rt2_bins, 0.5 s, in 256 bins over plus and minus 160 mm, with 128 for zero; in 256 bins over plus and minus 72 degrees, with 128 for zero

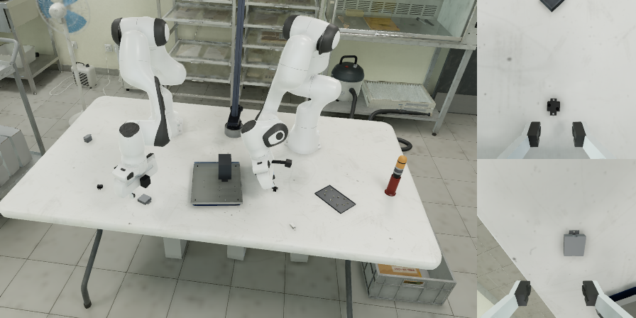R 611 -293 92, 0 0 -100, -92 40 0, 61. L 423 221 58, 0 41 -91, 100 -1 0, 37. Camera 1648 196 1075, -80 -8 -60, -13 99 4

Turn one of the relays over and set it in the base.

0 128 128 128 128 128 128 61 125 133 112 128 128 126 159
